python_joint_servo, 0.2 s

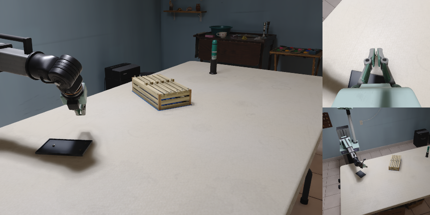R joints -11 85 113 113 36 -105 65, 626 248 82, -42 50 -76, 77 64 0, 6. Torso joints 580. Base. Camera 1403 -390 449, -53 77 -35, 82 57 -1
arm.servo_j([-0.193, 1.489, 0.113, 0.113, 0.634, -1.829, 1.128])
arm.gripper.move(0.006)
torso.move(0.580)
base.move(0.000, 0.000, 0.000)

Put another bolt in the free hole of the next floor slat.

arm.servo_j([-0.320, 1.529, 0.109, 0.109, 0.539, -1.756, 1.201])
arm.gripper.move(0.000)
